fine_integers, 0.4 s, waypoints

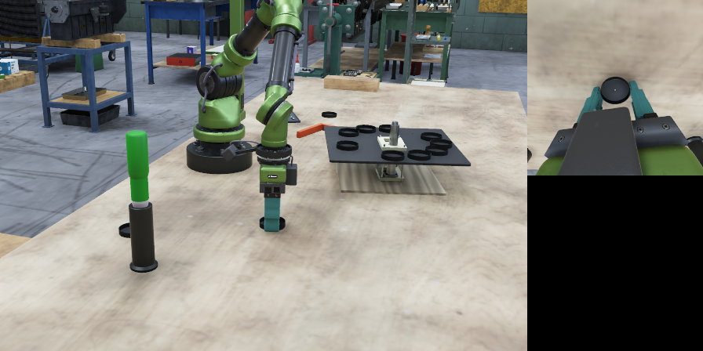R 243 -333 14, 0 0 -100, 26 -97 0, 51. Camera 563 -1418 504, -28 90 -33, 95 30 1
24335,-33258,1418,31140,4110,-19,5130

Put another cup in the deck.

24328,-33257,1972,31139,4104,-14,4118
